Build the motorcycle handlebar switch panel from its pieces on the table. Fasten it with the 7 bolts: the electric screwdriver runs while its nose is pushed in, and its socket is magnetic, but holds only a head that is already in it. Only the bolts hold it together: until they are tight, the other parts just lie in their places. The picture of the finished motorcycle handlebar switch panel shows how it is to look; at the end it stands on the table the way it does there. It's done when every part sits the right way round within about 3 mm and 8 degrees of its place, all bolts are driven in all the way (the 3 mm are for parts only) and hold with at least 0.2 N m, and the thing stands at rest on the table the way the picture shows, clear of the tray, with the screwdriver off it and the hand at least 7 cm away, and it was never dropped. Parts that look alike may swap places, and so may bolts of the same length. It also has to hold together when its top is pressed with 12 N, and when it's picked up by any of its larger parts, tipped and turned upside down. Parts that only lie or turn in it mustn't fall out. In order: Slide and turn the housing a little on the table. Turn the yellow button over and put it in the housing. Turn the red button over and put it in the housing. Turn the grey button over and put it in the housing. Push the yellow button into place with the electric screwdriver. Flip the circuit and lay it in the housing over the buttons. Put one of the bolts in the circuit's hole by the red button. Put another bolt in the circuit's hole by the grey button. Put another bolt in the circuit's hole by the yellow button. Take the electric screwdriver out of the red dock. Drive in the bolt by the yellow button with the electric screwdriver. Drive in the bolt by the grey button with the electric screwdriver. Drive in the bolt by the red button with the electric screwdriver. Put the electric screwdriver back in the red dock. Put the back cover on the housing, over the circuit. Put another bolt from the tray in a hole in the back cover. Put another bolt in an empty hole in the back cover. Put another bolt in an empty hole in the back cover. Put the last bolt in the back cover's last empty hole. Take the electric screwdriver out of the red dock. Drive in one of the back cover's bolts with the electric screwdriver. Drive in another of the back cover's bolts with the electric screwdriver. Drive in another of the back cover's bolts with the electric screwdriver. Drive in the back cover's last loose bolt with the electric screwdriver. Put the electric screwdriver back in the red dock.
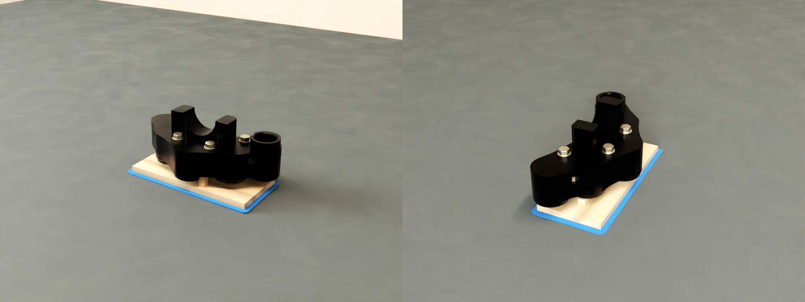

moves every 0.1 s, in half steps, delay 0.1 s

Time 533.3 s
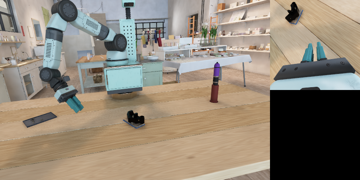C518 R417582434551579467445501416016e411460475

R386510523525552533500
R387514525527552530500
R388518527530552526500
R390516526531550524500
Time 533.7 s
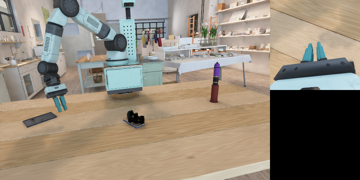C518 R397584439524592470421501439016e416457473

R396516530532548519500
R405514531532546515500
R420516527529540512500
R433516521525534509500
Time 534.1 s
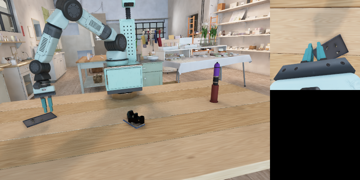C518 R375587445505599487405500470016e421465464

R450518516519526505500
R463518511515518505500
R477520507510510502500
R491518504
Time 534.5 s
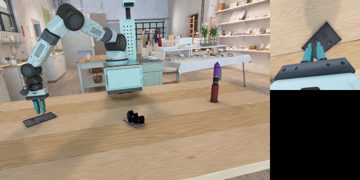C518 R365591448500600500401500487016e422475458

hold
R500504500
hold
hold
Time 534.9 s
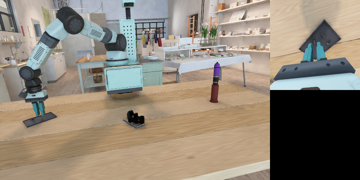C518 R365592449500600500401500487016e422476458

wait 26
R502504499
R502512499
R502520499
R502522499
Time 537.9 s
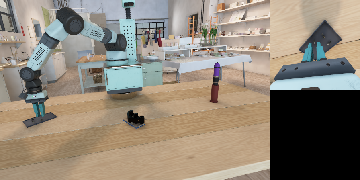C518 R365595449500600500401500487016e421477458

R502522499
R500520500
R500516500500502500500
R500510500
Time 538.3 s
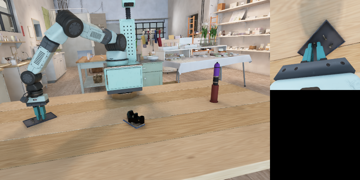C518 R365599449500600500401500487016e420480458

hold
hold
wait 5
R500500500500500500497
hold
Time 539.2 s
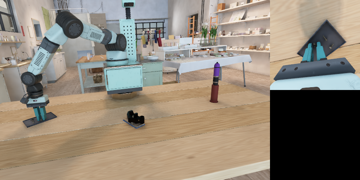C518 R366599449500600500401500488013e420480458

R500500500500500500497
hold
R500500500500500500497
hold
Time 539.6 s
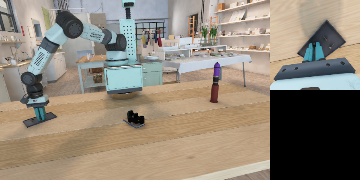C518 R366599449500600500401500488009e420480458

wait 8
R498498501
R498490501
R495484504
R491486510
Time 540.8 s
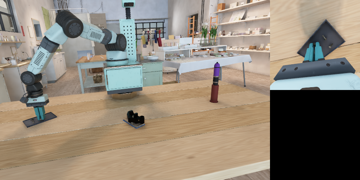C518 R365597449500600500401500488009e420479458

R488492514
R488500512
R492508508
R495512504
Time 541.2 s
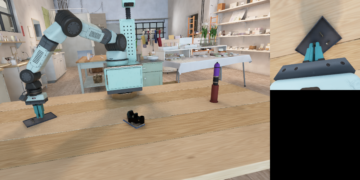C518 R363597451500600500401500488009e418479459

R498512501
R500510500
R501506502
hold
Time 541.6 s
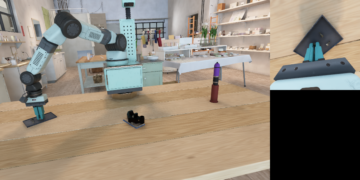C518 R363599451500600500401500488009e418481459

hold
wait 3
R500500500500498500507
hold
R500500500500500500500
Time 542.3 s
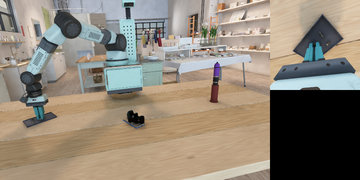C518 R363599452500600500401500487016e418480459

hold
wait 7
R500490500
R500478500497500499500
R499472498486500497500
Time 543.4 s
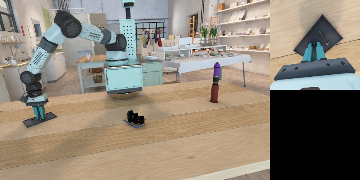C518 R363597452500600500401500487016e418479460

R499476498474500495500
R498482501477500497500
R500488500484500498500
R501496497491500499500
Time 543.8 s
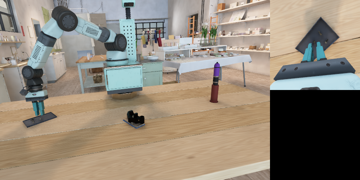C518 R362593451502599485401500487016e411471467

hold
hold
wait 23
R500502496
R504508488499498498500
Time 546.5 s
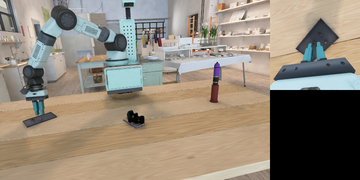C518 R362593451502599483401500487016e411471468

R506514478
R505516476
R504518479500498500500
R502518488
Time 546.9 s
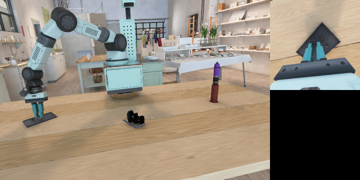C518 R363596447503599483401500486016e411474466

R502516495
R500510500
R498506501
hold
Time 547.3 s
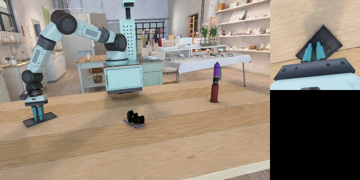C518 R364599446503599483401500486016e411476466

R500500500
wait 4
R500500500500500500494
hold
R500500500500500500494
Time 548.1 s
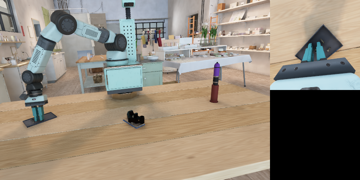C518 R363599446503598483401500486012e411476466

R500500500500500500496
R500500500500500500497
hold
R500500500500500500497
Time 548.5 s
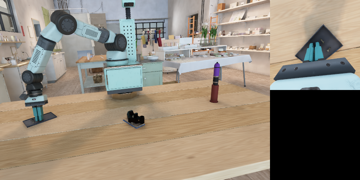C518 R363599446503598483401500486008e410476466

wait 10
R500494500
R504482498498498501500
R515468494496492500500
R542462487486478497500
R570462480477464492500e493446535
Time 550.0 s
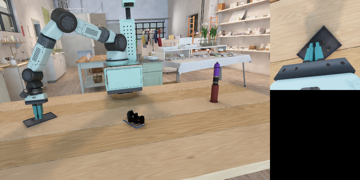C518 R366594445504598481402500481008e411470468

R591466475471454488500
R606470473470446484500
R609472475469444483500
R610474474469444478500
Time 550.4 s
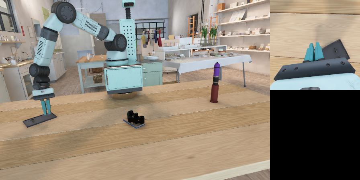C518 R385588440521591465414500449008e408462476

R613476475472444475500
R616478476475444471500
R613480481479446470500
R610484485483446468500
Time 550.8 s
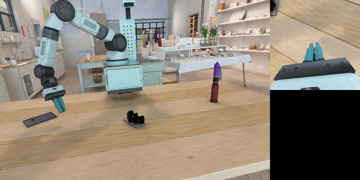C518 R408583434551578463440500420008e406464477

R612486484484444466500
R610488483488444466500
R612488484491442463500
R609490487495444463500
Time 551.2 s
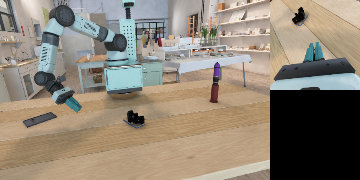C518 R431580431579559482477501403008e408474469

R607494486498446464500
R606496484503446464500
R606496489506444463500
R602494490509446464500
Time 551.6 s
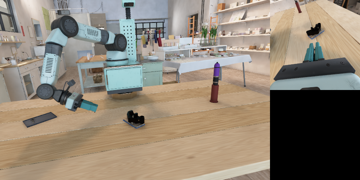C518 R453578427592536516517501401008e416490457

R596492492510448468500
R586494494512454471500
R575502497512460478500
R562508503512470482500
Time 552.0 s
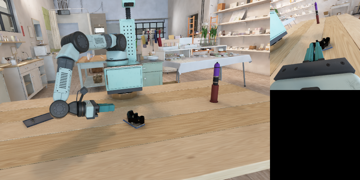C518 R474577426584512553554501416008e431509448

R554516510510478487500
R538520513506488493500
R524518512
R512512508
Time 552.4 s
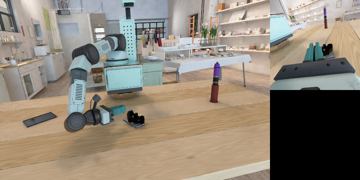C518 R483581428578504563563501422008e439519447

R504506505
hold
hold
hold
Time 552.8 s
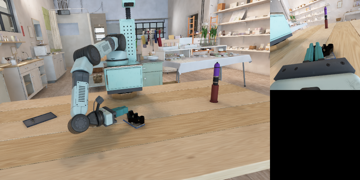C518 R483582428578504563563501422008e439519447

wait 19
R505502502
R512504508
R515506511
R516506513
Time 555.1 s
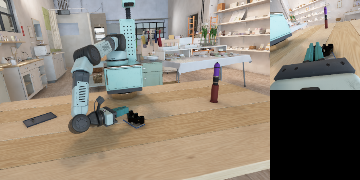C518 R485582429578504563563501422008e440518446

R513508510
R509510507
R504510505
R501508502
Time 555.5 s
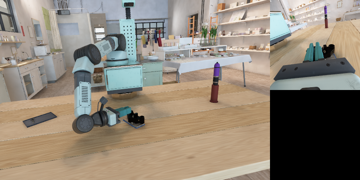C518 R487584431578504563563501422008e440519446

R500506500
hold
hold
hold
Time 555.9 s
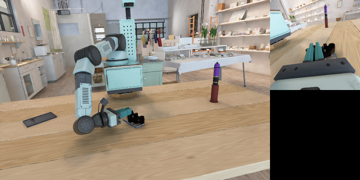C518 R487585431578504563563501422008e440519446

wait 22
R500500500499500498500
R500502500
R499504498
hold
R500502500
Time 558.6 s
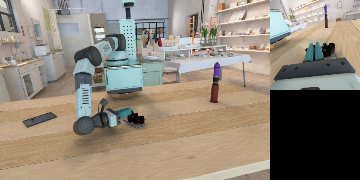C518 R487585431578504563563500422008e441520447

R500502500
R500504500
R500504500
R500504500
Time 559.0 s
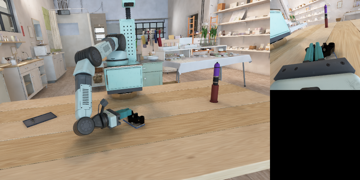C518 R487586431578504563563500422008e441521447

hold
R500502500
R501502502
hold
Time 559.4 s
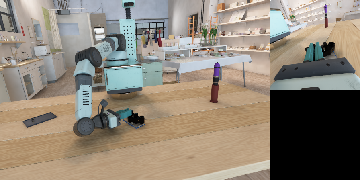C518 R487587431578504563563500422008e441522447

hold
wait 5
R500502500
hold
R498502501
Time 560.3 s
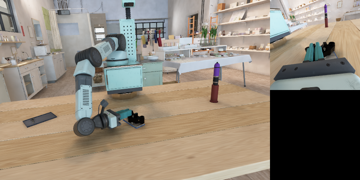C518 R487587431578504563563500422008e441522447

R497502499
R499502498
R502502499
hold
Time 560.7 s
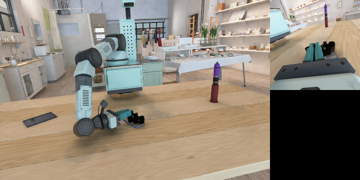C518 R487587431578503563563500422008e441522447

hold
R501502502
hold
R500502500
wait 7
R500502500499500503500
R498502501
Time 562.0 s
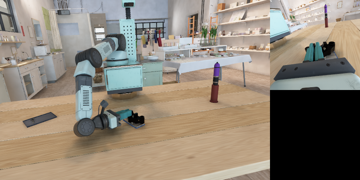C518 R487587431578503563563500422008e441522447

hold
R499502498
hold
hold
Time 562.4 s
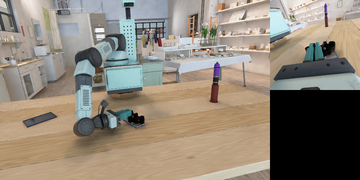C518 R487587431578504563563501422008e441522447

R502502499
hold
hold
hold
R499500498
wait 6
R500500500500500500505
hold
hold
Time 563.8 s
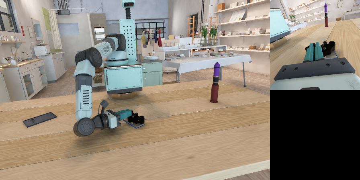C518 R487587431578504563563501422009e441522447

hold
R499500498
R496492495
R492486492
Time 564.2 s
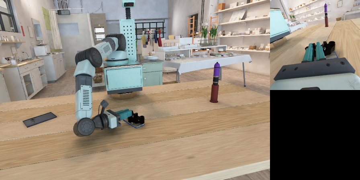C518 R487587431578504563563501422013e441522447

R484484487
R480486484
R481490486
R490494491
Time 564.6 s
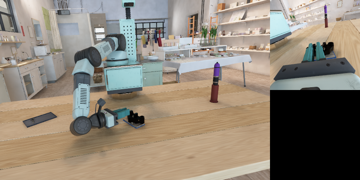C518 R484584429578504563563501422013e440521447

R494498496
hold
hold
hold
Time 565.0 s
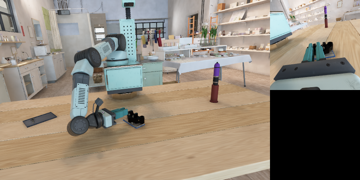C518 R483584428578504563563501422013e440522447

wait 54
R498498501
R493490503498500501500
R478484505495500504500
R447484509490498513500
R418490512484496520500
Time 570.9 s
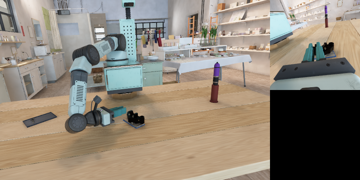C518 R478581429577509563563501422013e437515447

R398494516479494524500
R389498520478494524500
R385498520477494527500
R393498518478494526500
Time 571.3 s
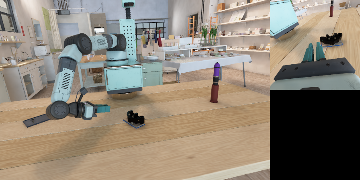C518 R456580433571532562566500425013e428502450

R390500515478494526500
R391502515478494524500
R388502516476494525500
R390500515476494525500
